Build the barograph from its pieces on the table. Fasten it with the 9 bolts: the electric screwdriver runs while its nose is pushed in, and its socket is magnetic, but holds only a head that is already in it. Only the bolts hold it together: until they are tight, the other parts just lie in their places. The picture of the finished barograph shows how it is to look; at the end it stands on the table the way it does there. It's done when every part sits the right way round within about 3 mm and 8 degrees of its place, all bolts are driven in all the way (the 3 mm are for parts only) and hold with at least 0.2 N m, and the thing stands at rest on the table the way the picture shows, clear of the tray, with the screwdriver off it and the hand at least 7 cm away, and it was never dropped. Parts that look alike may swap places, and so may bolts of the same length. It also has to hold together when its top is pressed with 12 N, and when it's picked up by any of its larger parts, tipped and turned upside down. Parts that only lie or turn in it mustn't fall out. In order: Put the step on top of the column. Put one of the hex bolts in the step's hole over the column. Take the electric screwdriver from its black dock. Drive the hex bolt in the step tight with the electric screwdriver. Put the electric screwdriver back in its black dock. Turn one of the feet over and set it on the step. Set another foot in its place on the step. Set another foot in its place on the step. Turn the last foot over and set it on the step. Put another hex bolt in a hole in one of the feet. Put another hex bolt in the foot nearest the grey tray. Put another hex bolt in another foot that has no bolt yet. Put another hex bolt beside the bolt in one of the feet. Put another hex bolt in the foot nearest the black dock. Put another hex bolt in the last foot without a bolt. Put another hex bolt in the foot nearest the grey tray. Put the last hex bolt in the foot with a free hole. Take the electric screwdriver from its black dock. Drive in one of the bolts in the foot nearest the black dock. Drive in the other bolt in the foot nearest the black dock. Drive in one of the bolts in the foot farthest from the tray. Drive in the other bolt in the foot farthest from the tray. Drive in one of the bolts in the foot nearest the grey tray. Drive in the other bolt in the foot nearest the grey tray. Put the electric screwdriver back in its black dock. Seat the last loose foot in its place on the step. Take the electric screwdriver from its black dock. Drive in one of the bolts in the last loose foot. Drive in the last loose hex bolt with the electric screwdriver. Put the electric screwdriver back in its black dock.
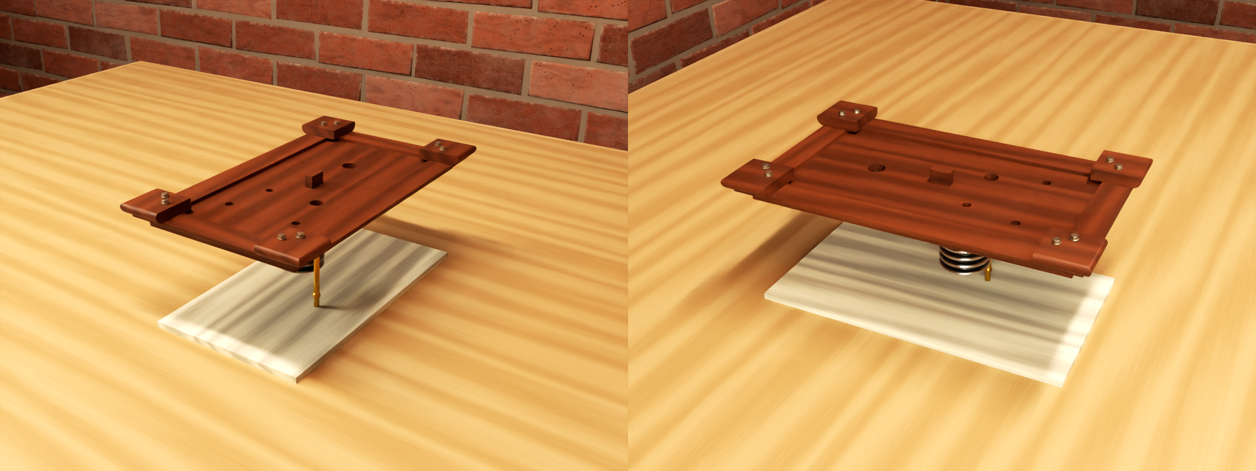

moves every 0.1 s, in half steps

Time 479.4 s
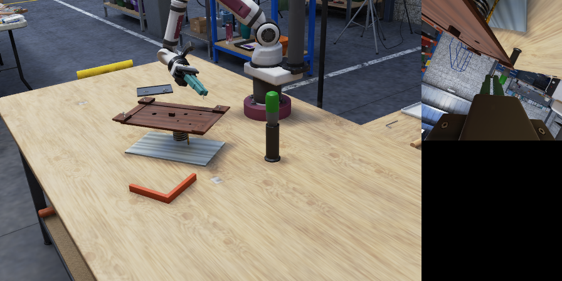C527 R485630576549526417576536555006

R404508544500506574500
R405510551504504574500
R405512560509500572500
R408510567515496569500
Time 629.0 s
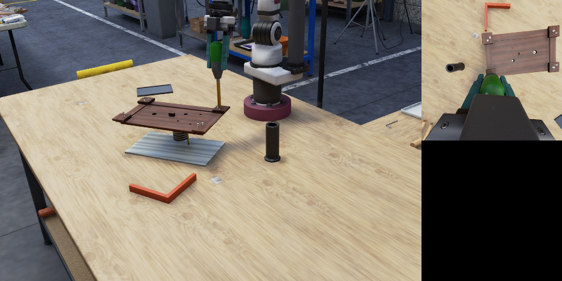C527 R496609569489598481418501557037

R502506499
hold
R500506500
hold
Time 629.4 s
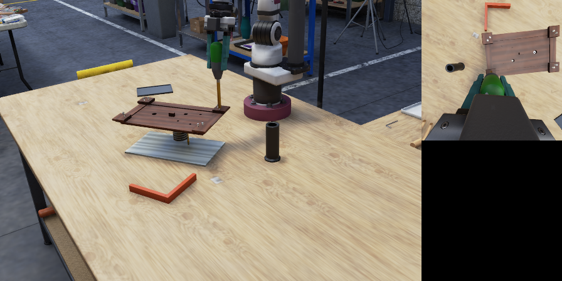C527 R496610569489598481418501557037

hold
hold
R502506499
hold
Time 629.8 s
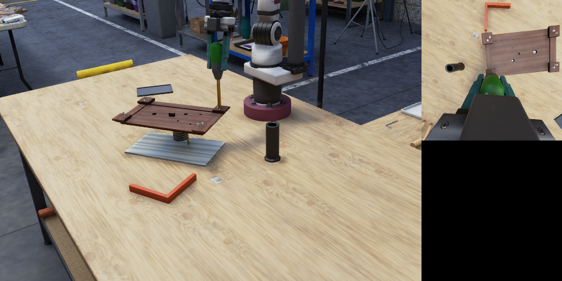C527 R496610568489598482418501557037

R500506500
hold
hold
R498506501
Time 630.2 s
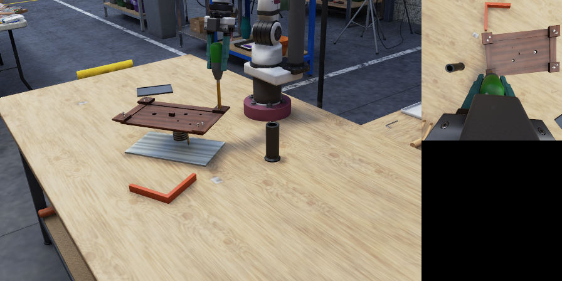C527 R496610568489598482418501557037

hold
hold
hold
hold
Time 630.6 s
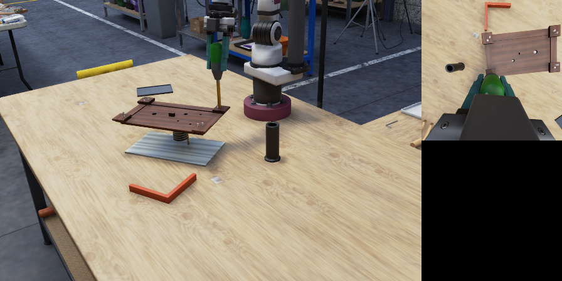C527 R495610569489598481418502557037

hold
R501506502
hold
hold
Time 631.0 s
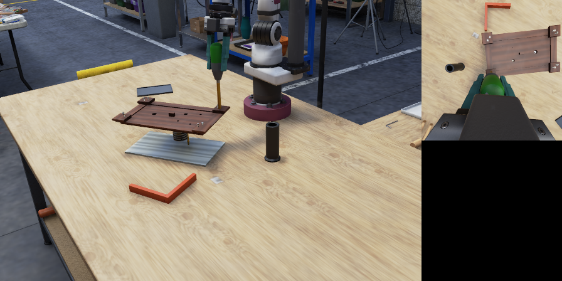C527 R496610569489598481418502557037

R500506500
hold
hold
hold
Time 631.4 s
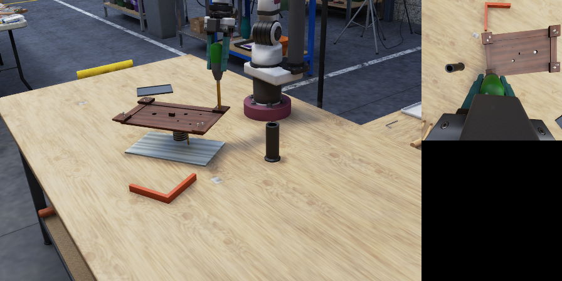C527 R496610569489598481418502557037

hold
R500506500
hold
hold
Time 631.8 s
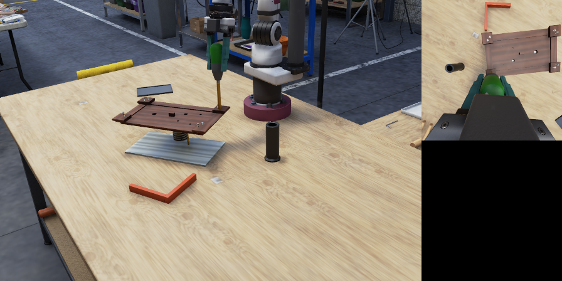C527 R496610569489598481418502557037

R499504498
R499506498
R498506501
hold
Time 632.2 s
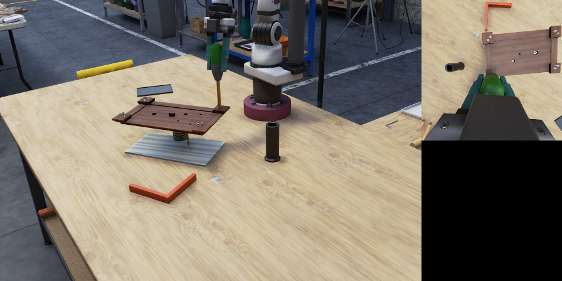C527 R495611568489598481417502556037

hold
hold
hold
hold
R500506500
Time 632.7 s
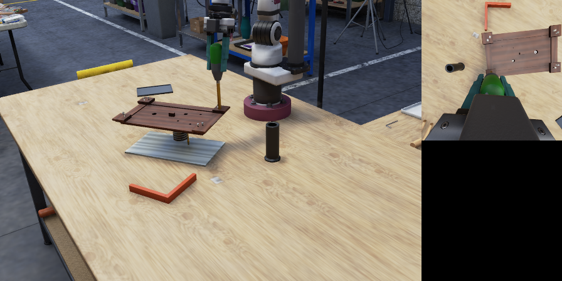C527 R495611569489598481418502557037

hold
hold
hold
hold
hold
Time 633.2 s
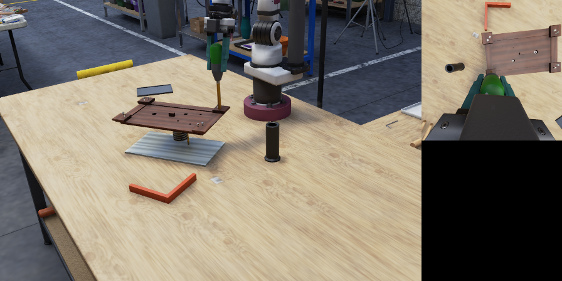C527 R495611568489598481418502557037

hold
hold
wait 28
R501496502
R503484501
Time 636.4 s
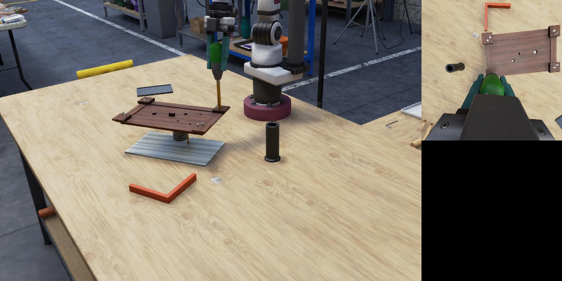C527 R496610569489598481418502557037

R503478501
R501472502
R502478508502504499500
R505490513502510499500
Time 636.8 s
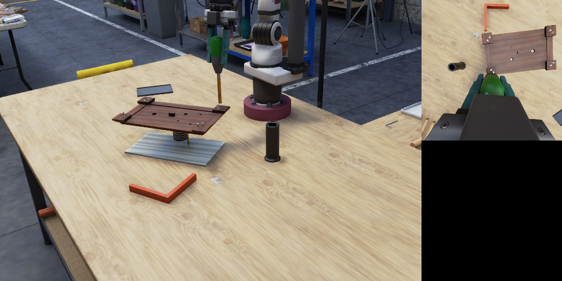C527 R496605570489598482419501559037

R503496510502508499500
hold
hold
hold
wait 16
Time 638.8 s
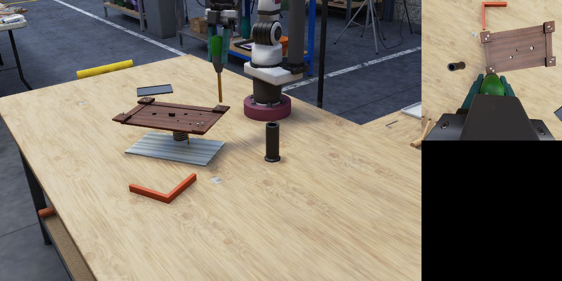C527 R496605571489598483421501561037

R496498502
R491500505
R489500505
R491500505
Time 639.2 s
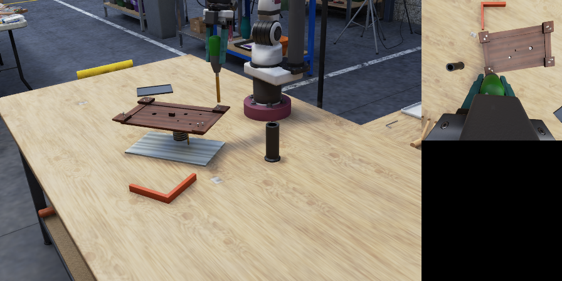C527 R495605572489598483421501561037

R492504502
R494506501
R498506501
R501504502
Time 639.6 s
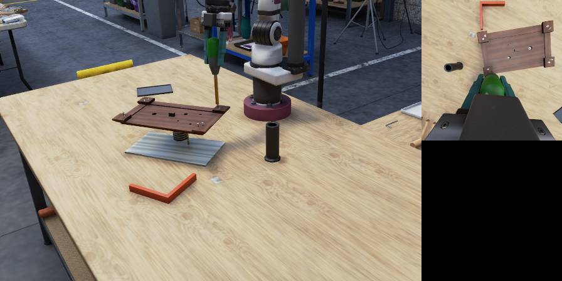C527 R494607572489598483421501561037

R500504500
R499504498
R500504500
R502506499
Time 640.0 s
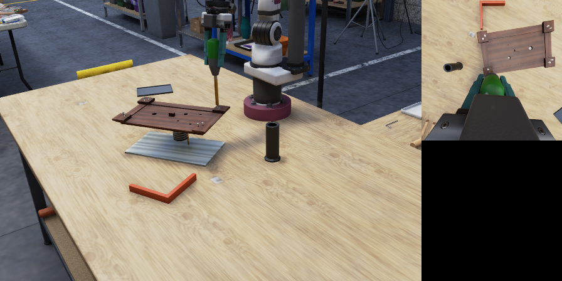C527 R494608572489598483421501561037

R502506499
R502506499
R501508502
R498508501
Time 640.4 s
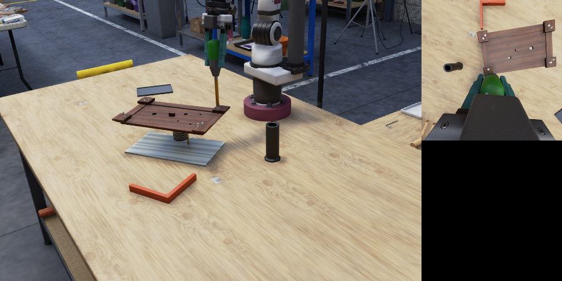C527 R494608572489598483421501561037

R498506501
R500508500
hold
R500508500
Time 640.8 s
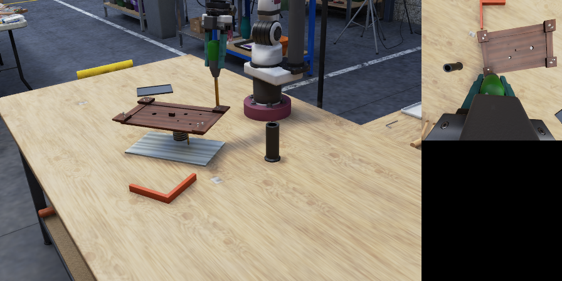C527 R494609572489598483421502561037

R501508502
hold
hold
R500506500
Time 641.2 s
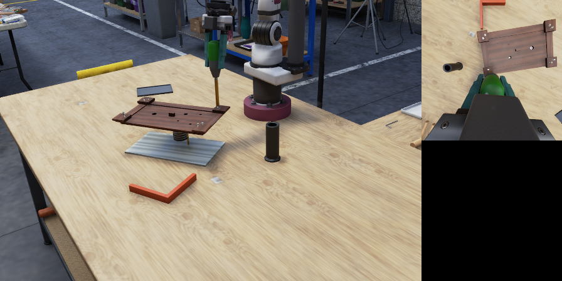C527 R494609572489598483421502561037

hold
hold
hold
hold
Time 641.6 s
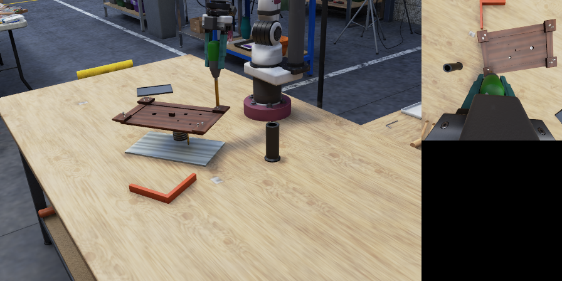C527 R494609572489598483421502561037

R501508502
hold
hold
R500506500
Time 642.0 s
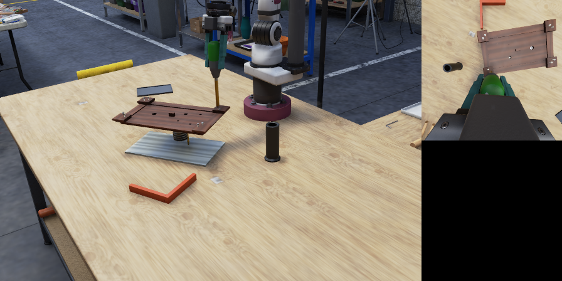C527 R494610572489598483421502561037

hold
hold
R498508501
hold
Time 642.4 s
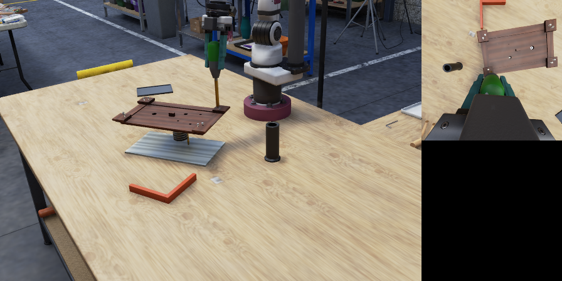C527 R494610572489598483421502561037

hold
hold
hold
R500506500
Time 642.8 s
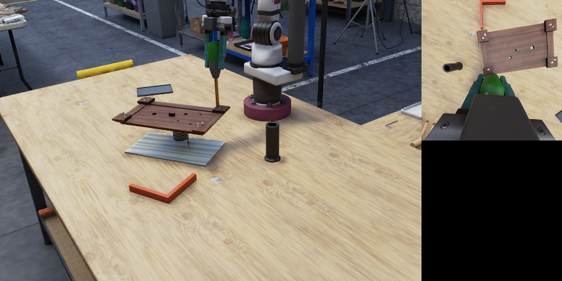C527 R494610572489598483421502561037

hold
R501508502
hold
hold
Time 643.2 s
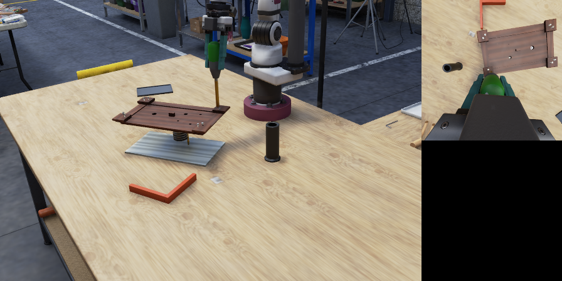C527 R494610572489598483421502561037

hold
hold
hold
hold
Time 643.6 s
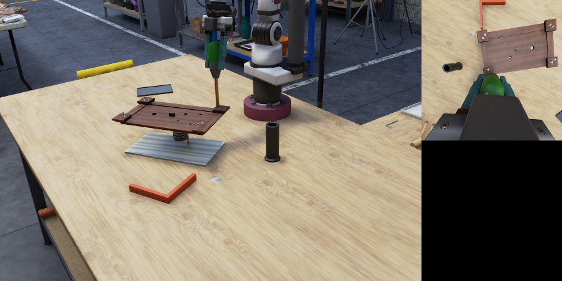C527 R494610572489598483421502561037

hold
R501508502
hold
R500506500
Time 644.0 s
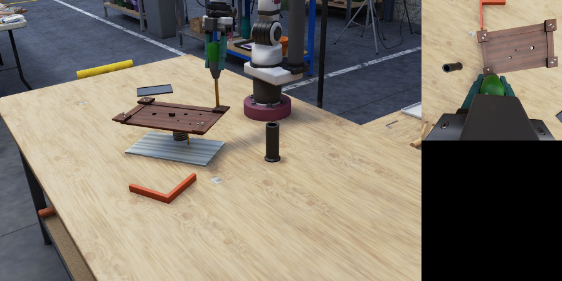C527 R494610572489598482421502561037

hold
hold
R500508500
hold
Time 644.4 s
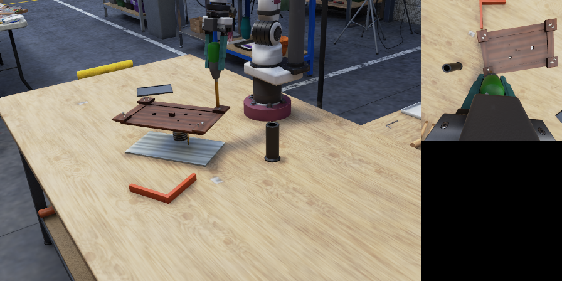C527 R494610572489598483421501561037

hold
hold
hold
hold
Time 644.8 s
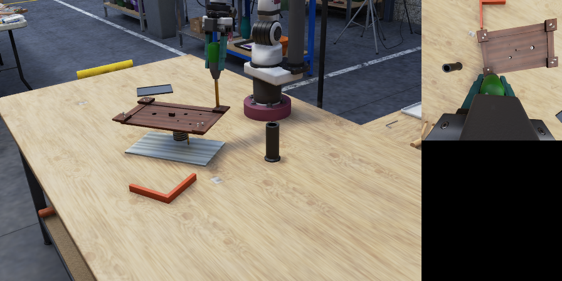C527 R494610572489598483421501561037

hold
hold
hold
R498506501
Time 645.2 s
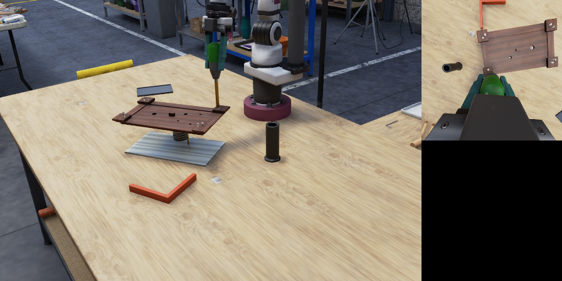C527 R494610572489598483421501561037

hold
hold
hold
hold
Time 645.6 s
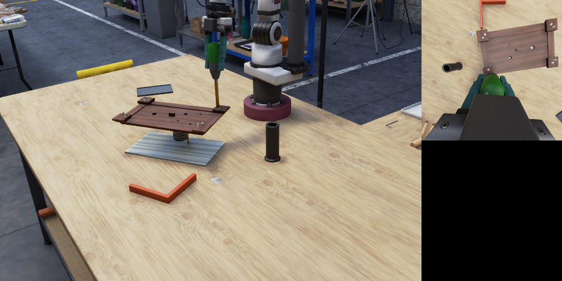C527 R494611572489598483421502561037

hold
hold
hold
hold
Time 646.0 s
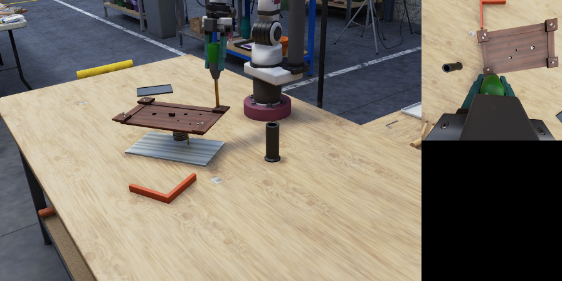C527 R494611572489598483421502561037

hold
hold
hold
hold
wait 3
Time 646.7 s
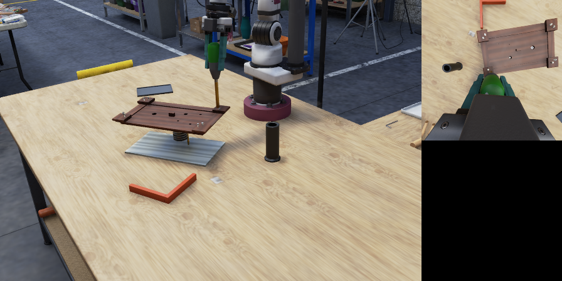C527 R494611572489598483421502561037

hold
hold
hold
hold
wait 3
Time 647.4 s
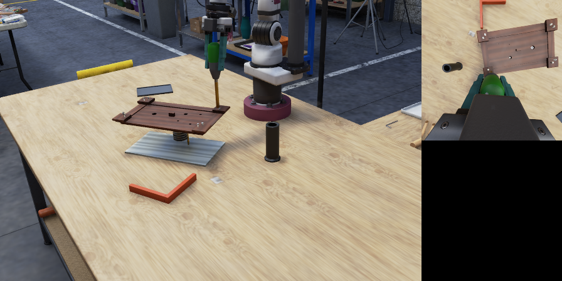C527 R494611572489598483421502561037

hold
hold
hold
hold
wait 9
